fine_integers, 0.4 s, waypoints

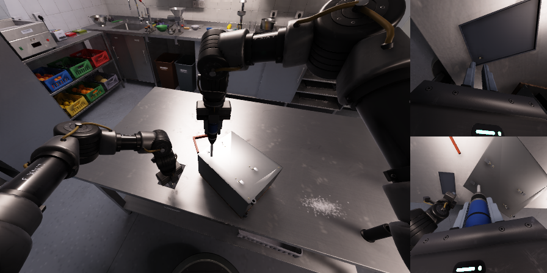R 547 -31 1108, 1 -1 -100, 0 -100 1, 37. L 491 156 801, 0 0 -100, 67 -74 0, 16. Base. Camera 130 0 1521, 68 0 -73, -1 -100 0
54691,-3060,110762,31355,14,174,3680,49093,15626,80056,29316,11235,-47,1600,0,0,0

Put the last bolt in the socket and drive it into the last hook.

54676,-3056,113208,31376,11,110,39,50146,16371,79018,29365,11099,-49,1600,-1,1,-1
